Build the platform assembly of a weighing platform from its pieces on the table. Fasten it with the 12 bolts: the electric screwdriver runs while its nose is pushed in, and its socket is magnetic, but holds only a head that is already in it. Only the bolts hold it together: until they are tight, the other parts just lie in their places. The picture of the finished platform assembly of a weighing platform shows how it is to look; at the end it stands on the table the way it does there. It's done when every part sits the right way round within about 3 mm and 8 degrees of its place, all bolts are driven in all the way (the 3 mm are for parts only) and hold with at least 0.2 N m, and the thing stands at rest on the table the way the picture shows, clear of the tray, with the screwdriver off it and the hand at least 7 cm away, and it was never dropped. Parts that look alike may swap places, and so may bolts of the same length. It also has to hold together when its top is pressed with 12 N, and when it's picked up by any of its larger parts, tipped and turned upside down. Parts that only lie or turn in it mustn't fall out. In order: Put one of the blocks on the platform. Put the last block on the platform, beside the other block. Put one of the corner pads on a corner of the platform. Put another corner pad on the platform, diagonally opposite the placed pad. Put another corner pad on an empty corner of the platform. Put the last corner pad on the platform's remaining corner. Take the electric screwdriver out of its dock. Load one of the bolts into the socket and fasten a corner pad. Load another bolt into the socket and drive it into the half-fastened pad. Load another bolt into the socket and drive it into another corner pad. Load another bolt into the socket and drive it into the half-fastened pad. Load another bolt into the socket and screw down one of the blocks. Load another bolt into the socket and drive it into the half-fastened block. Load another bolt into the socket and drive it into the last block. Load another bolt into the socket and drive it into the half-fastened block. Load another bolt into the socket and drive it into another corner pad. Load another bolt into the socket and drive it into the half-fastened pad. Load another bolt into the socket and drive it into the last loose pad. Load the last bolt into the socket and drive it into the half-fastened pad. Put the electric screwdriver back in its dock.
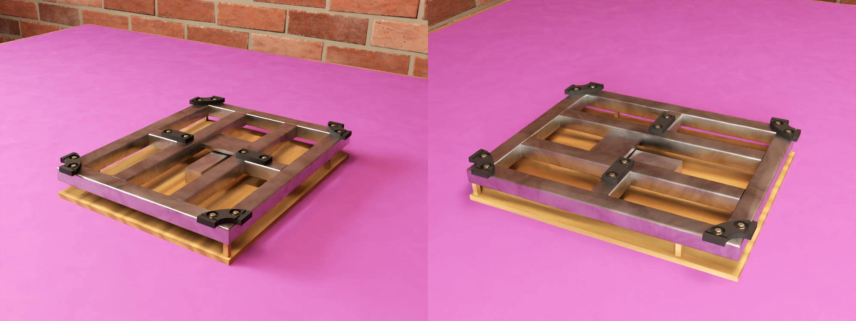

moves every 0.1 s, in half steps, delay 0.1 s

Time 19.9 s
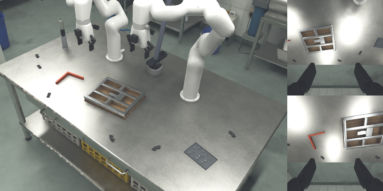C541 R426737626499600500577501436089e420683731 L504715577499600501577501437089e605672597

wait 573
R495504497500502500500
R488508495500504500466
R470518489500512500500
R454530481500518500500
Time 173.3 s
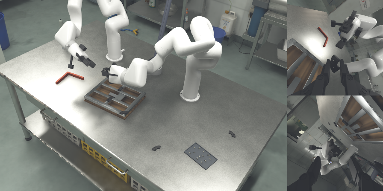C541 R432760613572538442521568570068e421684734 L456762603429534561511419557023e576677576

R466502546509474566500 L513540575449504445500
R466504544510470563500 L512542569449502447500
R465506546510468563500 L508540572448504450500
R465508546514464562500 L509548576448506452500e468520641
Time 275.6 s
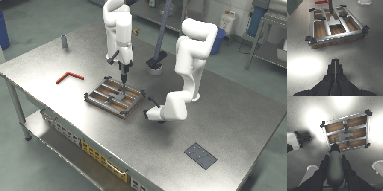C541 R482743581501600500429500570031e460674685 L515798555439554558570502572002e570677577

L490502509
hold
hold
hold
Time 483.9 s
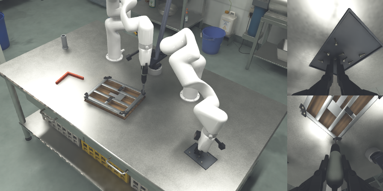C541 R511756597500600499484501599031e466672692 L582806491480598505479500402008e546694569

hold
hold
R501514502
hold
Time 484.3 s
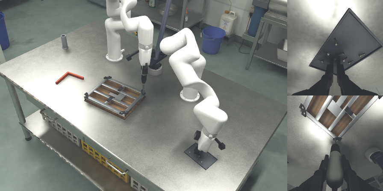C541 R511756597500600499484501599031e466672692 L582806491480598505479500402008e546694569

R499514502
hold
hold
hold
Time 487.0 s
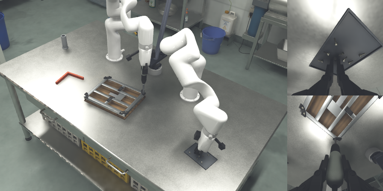C541 R511756597500600499485501599031e466672691 L582806491480598505479501402007e546694569

L498508501500500500494
hold
hold
hold
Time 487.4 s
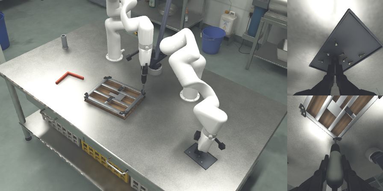C541 R511756597500600499485501599031e466672691 L582806491480598505479501402002e546694569

hold
hold
hold
hold
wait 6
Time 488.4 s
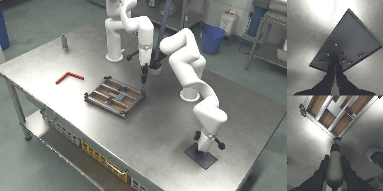C541 R511756597500600499485501599031e466672691 L582806491480598505479501402002e546694569

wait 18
L498504501
R501510502 L498502501
R501504502 L496492501501502502500
R499498502 L492480502501506502500
R499488502 L482472503499516504500
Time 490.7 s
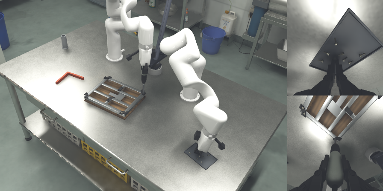C541 R511756597500600499485501599031e466672691 L581805491480598505478501402002e546694569

R499474502 L462474506498532509500
R501458502 L444478508499548513500e508484514
R500450500 L430486510498560517500
R498462501 L425490513497566519500
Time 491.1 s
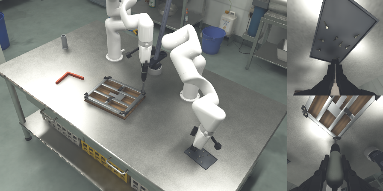C541 R511751597500600499485501599031e466672693 L574800492476597509457498410002e548690572

R499474498 L425488513493566522500
R500488500 L425488515492566525500
L430490518490564525500e508494500
R500498500 L431490520489566528500
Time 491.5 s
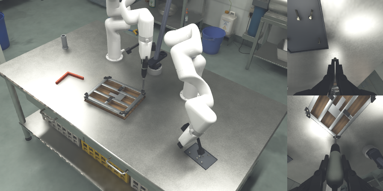C541 R511745598500600499485501599031e466672694 L557798496468593519420484442002e551687573

L432492524489564530500
L440494524488560532500
L439496528486560535500
L442496530482560536500
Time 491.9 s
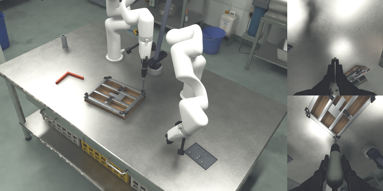C541 R511745598500600499485501599031e466672694 L543796501459587529409461488002e554686572

L445496535482558536500
L453498541483556538500e502498501
L453498543481556538500
L456500547478554541500
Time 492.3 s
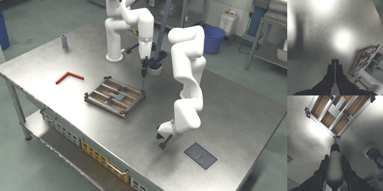C541 R511745598500600499485501599031e466672694 L530795509452579538427440533002e555685572

L459500550478552543500
L467504556478552543500
L466502560475550546500
L471502561475546548500
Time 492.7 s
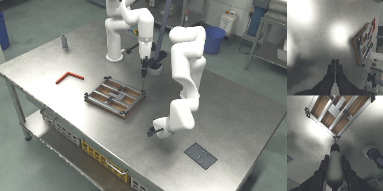C541 R511745598500600499485501599031e466672694 L522795520445570546469432566002e557684572

L473502565473546548500
L475504571474546550500
L479506572472544551500
L482508573472540553500e499498504
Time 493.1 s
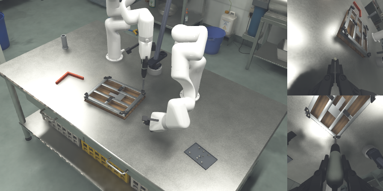C541 R511745598500600499485501599031e466672694 L516795534440559554519445581002e559683574

L482506575470538553500
L484508574472534551500
L488508565473530548500
L489506554479524539500
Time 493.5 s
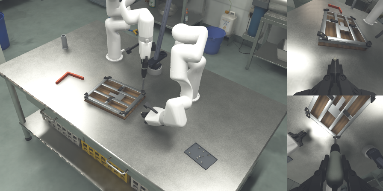C541 R511745598500600499485501599031e466672694 L512797550435547560557478579002e559682574

L496504532487512522500
L500502515495506512500
hold
hold
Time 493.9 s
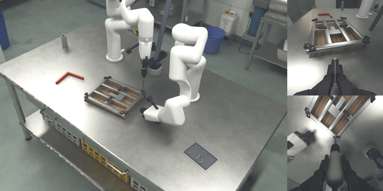C541 R511745598500600499485501599031e466672694 L511799559434540563569500572002e559683574

hold
hold
L500500500498500501500
hold
hold
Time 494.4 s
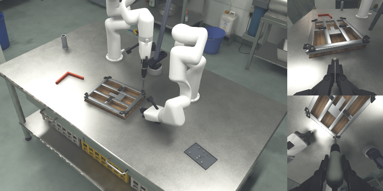C541 R511745598500600499485501599031e466672694 L511799559434540563569500572002e559683574

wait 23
R500496494500496500500
R498494486500492500500
R498492469500484500500
R497488455500476500500
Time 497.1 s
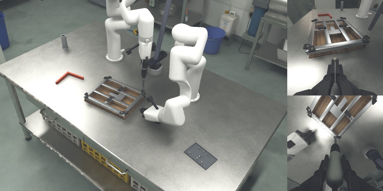C541 R511745595500600499480501598031e466672692 L511799559434540563569500572002e559683574

R496488445500472500500
R496490439499468498500
R497494441500468500500
R496498439500466500500
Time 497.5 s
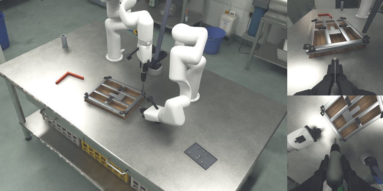C541 R510743583501600500459501591031e468676682 L511799559434540563569500572002e559683574

R496502439500466500500
R494506437500468500500
R497508441498470501500
R499508449498474499500
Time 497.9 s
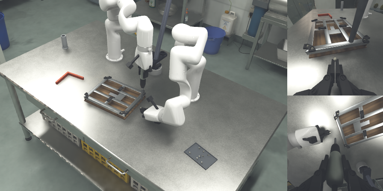C541 R509744570500600500438500578031e470683670 L511799559434540563569500572002e559683574

R501506463499482498500
R498506478500490500500
hold
hold
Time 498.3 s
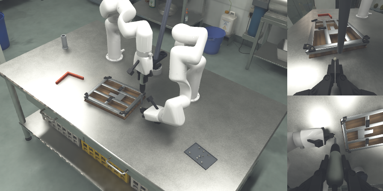C541 R509745563501600500429501570031e471690662 L511799559434540563569500572002e559683574

R500498500
hold
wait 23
R500498500500498500500
R499500498500488500500
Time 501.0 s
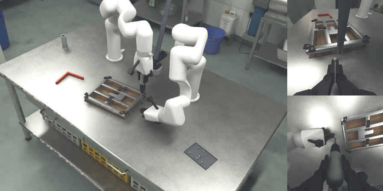C541 R509745563501600500429501570031e471690662 L511799559434540563569500572002e559683574

R499504496500476500500
R496512493500454500500
R493516489500436500500
R494514491500432500500
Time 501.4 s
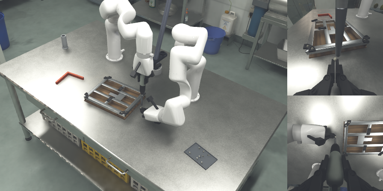C541 R508747561501600500413501549031e470690661 L511799559434540563569500572002e559683574

R497510497499440498500
R500508500500454500500
R498508499500472500500
R502504499500484500500
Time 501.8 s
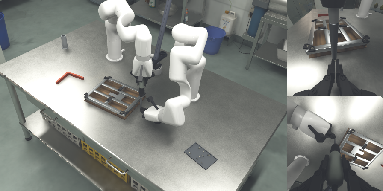C541 R508750560501600501401500511031e469691660 L511799559434540563569500572002e559683574

hold
R500502500500520500500
R500502500500548500500
R502500501500558500500
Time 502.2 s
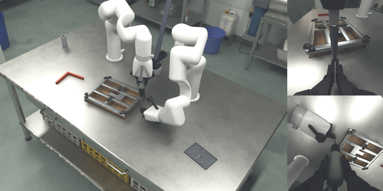C541 R508750560501600500402501517031e469691659 L511799559434541563569500572002e559683574

R502500501500558500500
R498500501500560500500
R496500499500560500500
R498502501500558500500 L499498498
